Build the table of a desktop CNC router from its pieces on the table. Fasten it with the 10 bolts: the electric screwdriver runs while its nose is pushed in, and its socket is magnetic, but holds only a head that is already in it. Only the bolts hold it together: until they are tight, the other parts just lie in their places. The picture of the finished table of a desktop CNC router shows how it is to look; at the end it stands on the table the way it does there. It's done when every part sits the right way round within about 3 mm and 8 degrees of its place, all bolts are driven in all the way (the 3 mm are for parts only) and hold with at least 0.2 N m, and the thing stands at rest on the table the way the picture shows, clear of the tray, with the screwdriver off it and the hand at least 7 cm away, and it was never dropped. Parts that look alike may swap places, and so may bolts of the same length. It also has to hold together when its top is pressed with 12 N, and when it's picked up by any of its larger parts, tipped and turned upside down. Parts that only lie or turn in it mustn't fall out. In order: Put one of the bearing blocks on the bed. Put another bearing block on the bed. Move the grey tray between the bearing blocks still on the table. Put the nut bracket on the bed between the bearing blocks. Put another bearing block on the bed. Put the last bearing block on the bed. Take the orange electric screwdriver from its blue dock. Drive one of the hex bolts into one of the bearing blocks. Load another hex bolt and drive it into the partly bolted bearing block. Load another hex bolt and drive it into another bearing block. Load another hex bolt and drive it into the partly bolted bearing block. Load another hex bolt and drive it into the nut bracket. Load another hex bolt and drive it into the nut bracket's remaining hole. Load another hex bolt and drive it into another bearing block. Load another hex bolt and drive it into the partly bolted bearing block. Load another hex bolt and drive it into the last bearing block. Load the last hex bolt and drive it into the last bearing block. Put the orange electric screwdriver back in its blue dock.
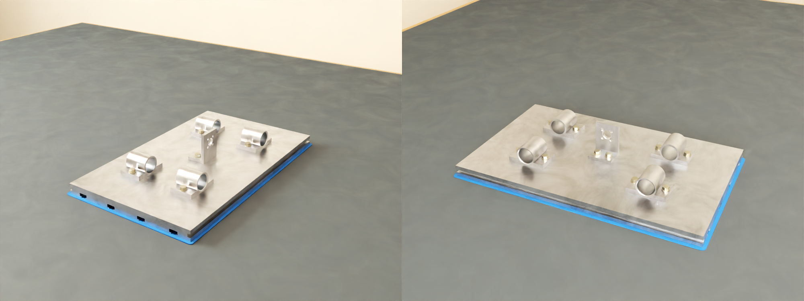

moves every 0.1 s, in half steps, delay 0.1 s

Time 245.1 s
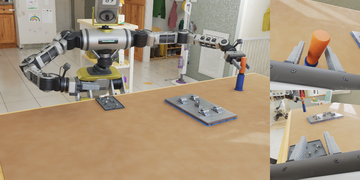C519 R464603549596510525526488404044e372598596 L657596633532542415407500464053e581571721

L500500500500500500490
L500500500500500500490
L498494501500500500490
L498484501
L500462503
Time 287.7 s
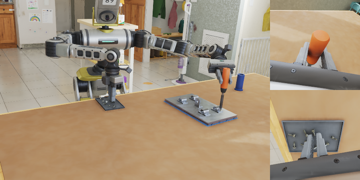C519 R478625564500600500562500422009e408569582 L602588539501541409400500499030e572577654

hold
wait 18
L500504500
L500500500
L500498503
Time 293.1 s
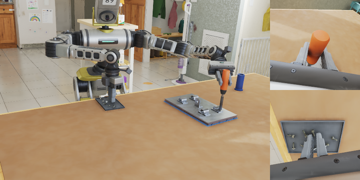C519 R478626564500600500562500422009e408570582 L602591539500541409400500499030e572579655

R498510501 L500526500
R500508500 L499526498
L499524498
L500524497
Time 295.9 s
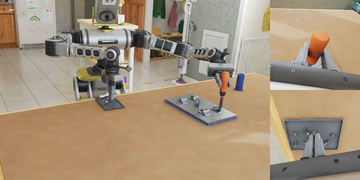C519 R478623564500600500562500422003e408568582 L602593539501540408400500499030e573580655

hold
L499520498
hold
hold
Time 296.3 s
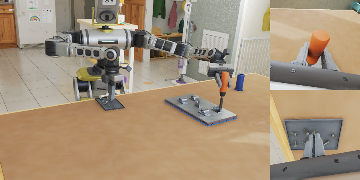C519 R478623564500600500562500422003e408568582 L602593539501540408400500499030e573581655

L499520498
hold
hold
L497522500
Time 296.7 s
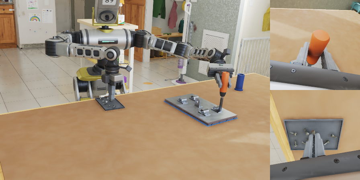C519 R478623564500600500562500422003e408568582 L602593539502540409400500498030e573580655

hold
hold
hold
hold
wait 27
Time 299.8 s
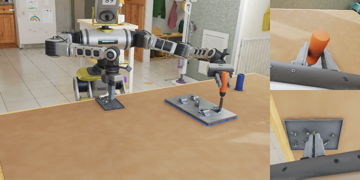C519 R478623564500600500562500422003e408568582 L602593540501540408400500499030e573581656

hold
hold
hold
hold
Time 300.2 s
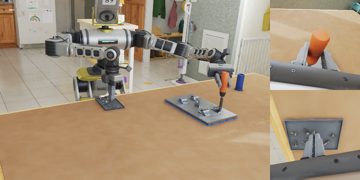C519 R478623564500600500562500422003e408568582 L602593540501540408400500499030e573581656

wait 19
L498520497
L499514498
L499502498e499490498
L497488500
L493472501
L484448505
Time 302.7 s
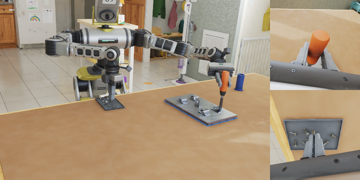C519 R478623564500600500562500422003e408567582 L602592539501541409400500499030e573579655

R500496500498502497500 L467434513
R504492499498504491500 L449452520
R510486500499510483500 L431464522500498500500e525480544
R518476503498516471500 L416470523
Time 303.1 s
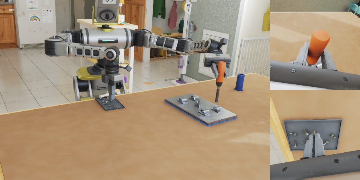C519 R478623564503600500561498421003e407568582 L595582542501542409400500499030e576575660

R529466505497522461500 L408476525
R537466504499526454500 L407482528498498501500
R542476508501528450500 L407490531
R547488514503526446500 L405494532
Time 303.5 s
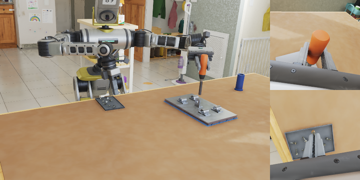C519 R484616565529596496545483412003e398569583 L576576547503541409400501497030e579571667

R551496516506526447500 L404494533
R551504516509524447500 L403498532501498502500e499494498
R551510516509522447500e473552511 L404500531
R548512513512520447500 L406498529500498500500e493498482
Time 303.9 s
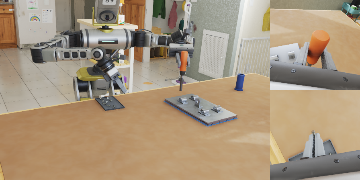C519 R495615568563577491517474405003e389579585 L555576554504541409400500496030e580571669

R550508511513518446500 L407496531
R550510508515516445500 L408500530500498500500
R551498506518514445500 L412494527
R551492503517512448500 L419494524
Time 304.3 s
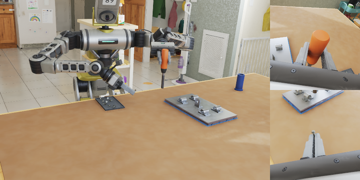C519 R506617570587548486494482402003e387592588 L535575561506541409400501494030e578570664

R548488500515508455500 L433498518498498501500
R539486497511506466500 L453502512
R527486496507504477500 L472504507
R517492496503502488500
